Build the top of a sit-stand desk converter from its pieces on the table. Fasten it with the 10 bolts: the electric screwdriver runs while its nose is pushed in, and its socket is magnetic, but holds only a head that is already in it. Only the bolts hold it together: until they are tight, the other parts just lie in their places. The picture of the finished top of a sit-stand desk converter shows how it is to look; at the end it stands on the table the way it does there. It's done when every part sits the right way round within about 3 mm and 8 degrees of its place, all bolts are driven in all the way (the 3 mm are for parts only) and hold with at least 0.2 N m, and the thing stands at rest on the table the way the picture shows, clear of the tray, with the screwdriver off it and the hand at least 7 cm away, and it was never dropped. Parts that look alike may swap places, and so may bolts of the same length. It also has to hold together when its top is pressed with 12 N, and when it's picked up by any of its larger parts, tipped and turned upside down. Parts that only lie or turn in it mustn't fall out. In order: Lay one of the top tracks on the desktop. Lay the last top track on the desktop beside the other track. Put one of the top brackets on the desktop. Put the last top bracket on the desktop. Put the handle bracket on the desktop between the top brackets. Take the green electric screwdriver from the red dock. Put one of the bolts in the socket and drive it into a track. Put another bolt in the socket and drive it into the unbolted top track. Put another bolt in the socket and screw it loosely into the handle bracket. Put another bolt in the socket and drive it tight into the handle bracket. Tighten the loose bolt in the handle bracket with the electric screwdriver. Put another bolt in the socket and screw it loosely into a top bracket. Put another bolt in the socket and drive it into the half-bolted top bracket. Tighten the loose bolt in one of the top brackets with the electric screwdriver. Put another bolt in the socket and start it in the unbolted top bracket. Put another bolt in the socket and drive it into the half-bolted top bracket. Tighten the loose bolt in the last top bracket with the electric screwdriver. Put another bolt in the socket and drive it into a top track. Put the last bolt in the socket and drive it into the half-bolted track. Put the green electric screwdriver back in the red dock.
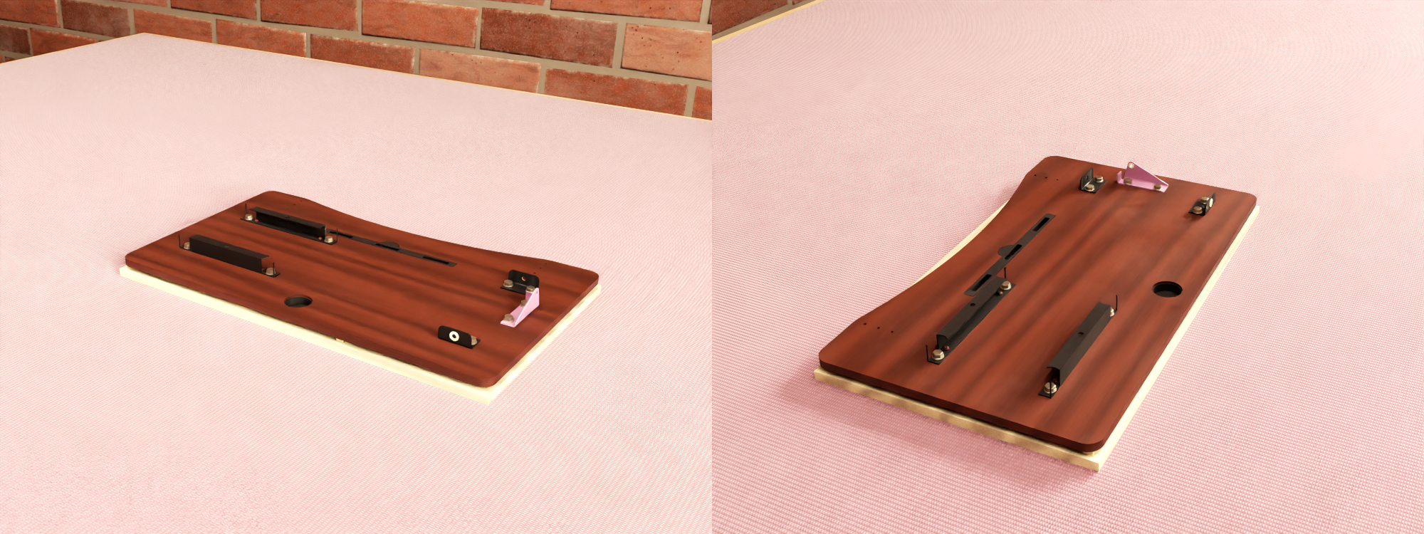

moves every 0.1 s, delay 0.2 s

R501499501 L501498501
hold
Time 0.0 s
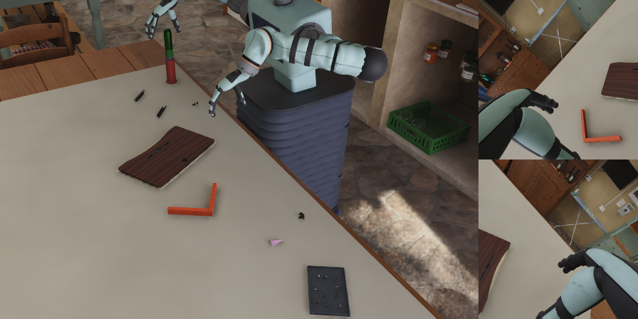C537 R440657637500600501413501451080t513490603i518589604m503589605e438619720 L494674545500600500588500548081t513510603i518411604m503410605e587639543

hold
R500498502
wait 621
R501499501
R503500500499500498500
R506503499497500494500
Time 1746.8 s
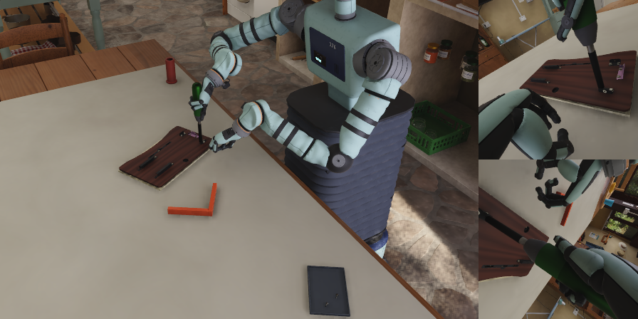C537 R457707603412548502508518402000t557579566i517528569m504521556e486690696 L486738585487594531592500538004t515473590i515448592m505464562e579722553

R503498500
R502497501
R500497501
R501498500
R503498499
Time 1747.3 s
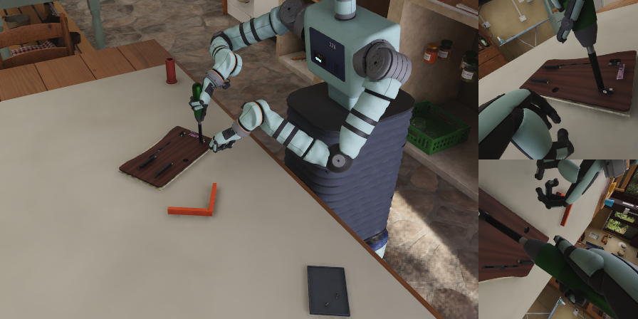C537 R457707603412548502508518402000t557579566i517528569m504521556e486691695 L486738585487594531592500538004t515473590i515448592m505464562e579722553

hold
R502498500
hold
hold
hold
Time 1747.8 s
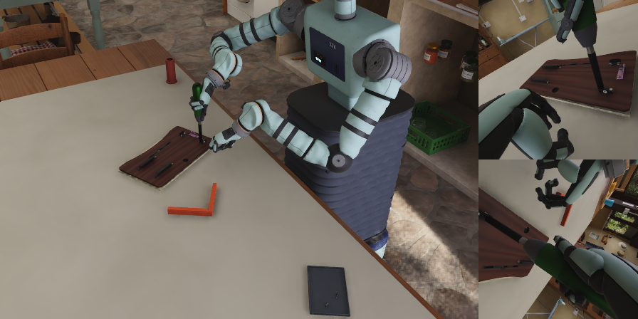C537 R457707603412548502508518402000t557579566i517528569m504521556e486691695 L486738585487594531592500538004t515473590i515448592m505464562e579722553

hold
hold
hold
hold
hold
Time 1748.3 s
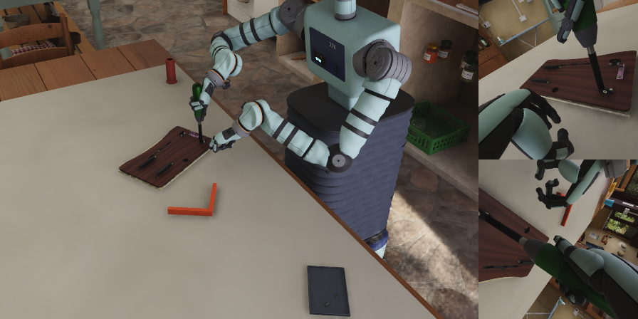C537 R457707603412548502508518402000t557579566i517528569m504521556e486691695 L486738585487594531592500538004t515473590i515448592m505464562e579722553

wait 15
R500497500
hold
R501498501
R501499501
R501500500
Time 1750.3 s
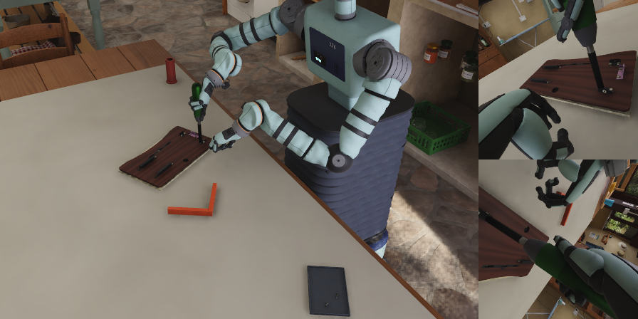C537 R457707603412548502508518402000t557579566i517528569m504521556e486691695 L486738585487594531592500538004t515473590i515448592m505464562e579722553

hold
R502500500
R501500500
hold
hold
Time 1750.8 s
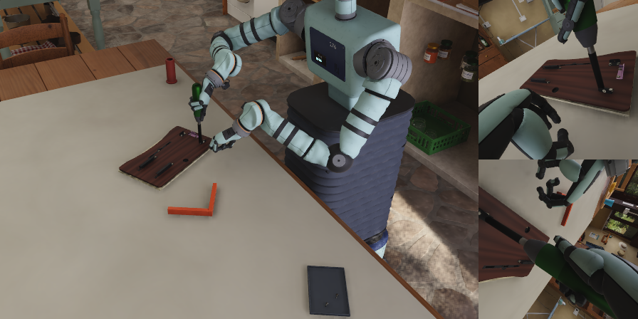C537 R457707603412548502508518402000t557579566i517528569m504521556e486691696 L486738585487594531592500538004t515473590i515448592m505464562e579722553

hold
hold
hold
hold
hold
hold
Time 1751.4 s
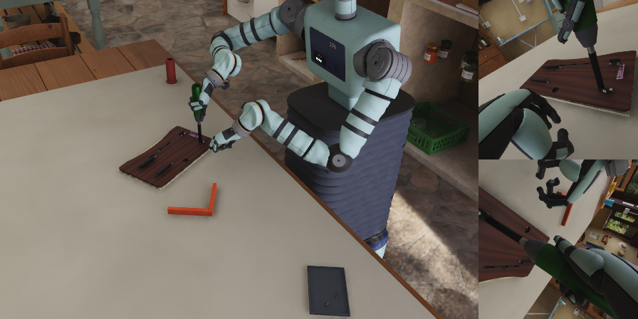C537 R457707603412548502508518402000t557579566i517528569m504521556e486691696 L486738585487594531592500538004t515473590i515448592m505464562e579722553

hold
R502499500
R503498499
R503497498
R504497498
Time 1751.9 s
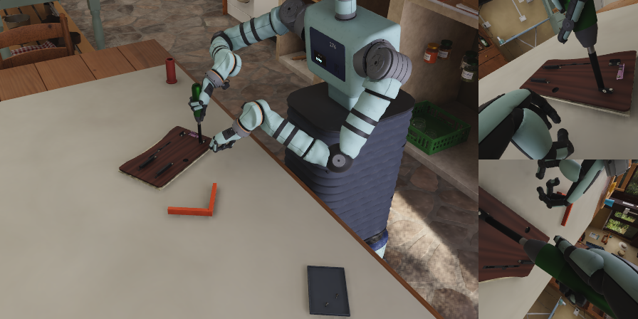C537 R457707603412548502508518402000t557579566i517528569m504521556e486691696 L486738585487594531592500538004t515473590i515448592m505464562e579722553

hold
R501498502
R499498502 L502498500
R501498499
hold
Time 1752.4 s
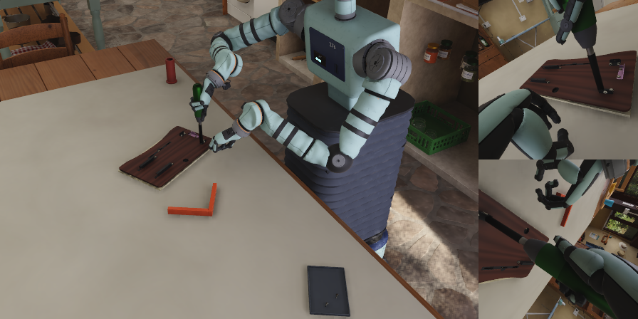C537 R458707602412548502508518402000t557579566i517528569m504521556e486691695 L486738585487594531592500538004t515473590i515448592m505464562e579722553

R502498501
hold
R501498500
R500498498
R502498500
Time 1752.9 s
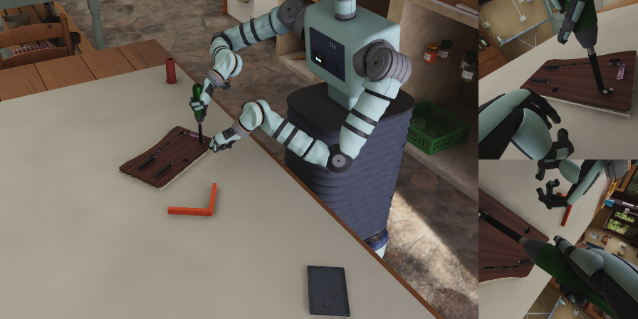C537 R458707603412548502508518402000t557579566i517528569m504521556e486691695 L486738585487594531592500538004t515473590i515448592m505464562e579722553

R503498502
R500498501
R499498499
R502498499
R505498499
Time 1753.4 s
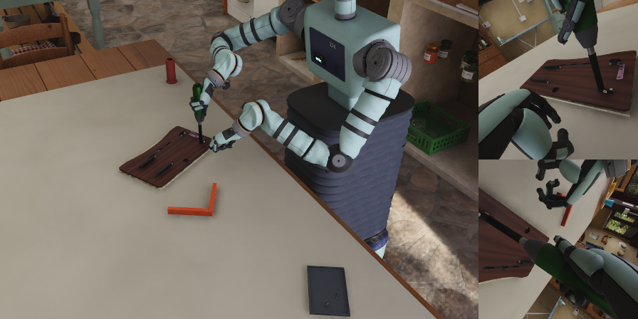C537 R457707603412548502508518402000t557579566i517528569m504521556e486691695 L486738585487594531592500538004t515473590i515448592m505464562e579722553

R503498500
R500499500
hold
hold
hold
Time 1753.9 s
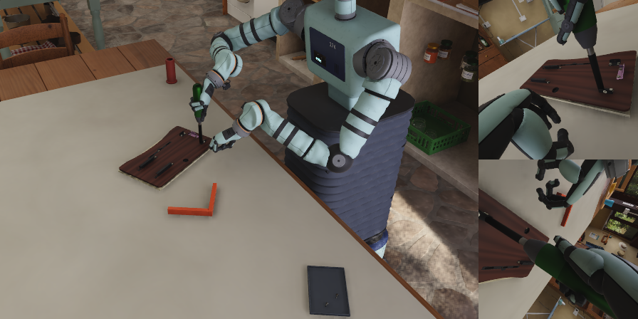C537 R457707602412548502508518402000t557579566i517528569m504521556e486691695 L486738585487594531592500538004t515473590i515448592m505464562e579722553

hold
hold
hold
hold
hold
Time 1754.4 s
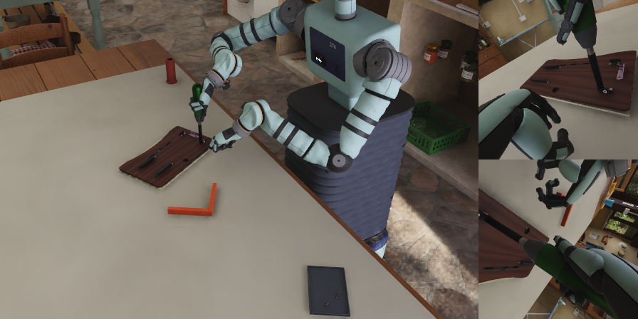C537 R457707602412548502508518402000t557579566i517528569m504521556e486691695 L486738585487594531592500538004t515473590i515448592m505464562e579722553

hold
hold
hold
R501500501
R501501501
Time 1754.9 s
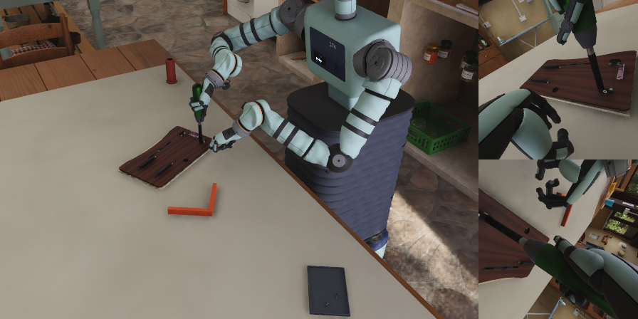C537 R457707602412548502508518402000t557579566i517528569m504521556e486691695 L486738585487594531592500538004t515473590i515448592m505464562e579722553

R501501500
R501502500
hold
hold
hold
